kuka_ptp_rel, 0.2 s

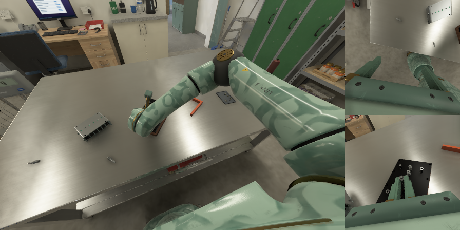R joints 104 9 -119 103 67 -105 156, 587 -54 90, 80 -20 -57, -24 -97 0, 11. L joints 20 124 8 112 164 -111 59, 376 409 352, 0 0 -100, 0 -100 0, 110. Torso joints 237. Base. Head -20 50. Camera 183 -26 506, 60 -22 -77, -34 -94 0

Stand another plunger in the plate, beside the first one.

R: PTP_REL {A1 -2.32, A2 0.57, A3 1.68, A4 -0.80, A5 -0.83, A6 -1.51, A7 -0.62}
R: GRIP(0.0)
L: PTP_REL {A1 -0.21, A2 -0.14, A3 0.01, A4 0.07, A5 -0.25, A6 0.16, A7 -0.01}
SET_torso({t1 1.2})
